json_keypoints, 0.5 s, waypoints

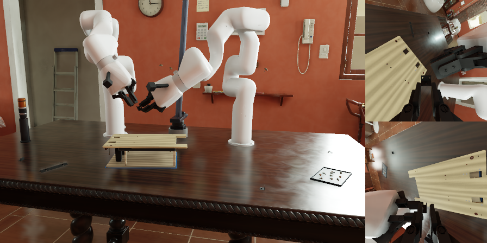R 419 -88 245, 0 57 -82, 0 -82 -57, 13. L 391 -31 220, 2 -83 -56, -43 -51 74, 19. Camera 1505 368 386, -96 -22 -19, -22 97 1
{"right": {"points": [418.5, -156.5, 343.4, 418.9, -74.1, 254.5, 418.8, -101.2, 235.6]}, "left": {"points": [389.2, 68.6, 286.9, 382.7, -40.7, 234.0, 399.5, -20.8, 205.2]}}

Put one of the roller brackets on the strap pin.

{"right": {"points": [426.6, -193.6, 356.9, 423.9, -110.2, 266.8, 429.7, -154.7, 240.5]}, "left": {"points": [375.5, 75.5, 297.8, 372.2, -24.9, 230.3, 383.2, -5.3, 208.0]}}
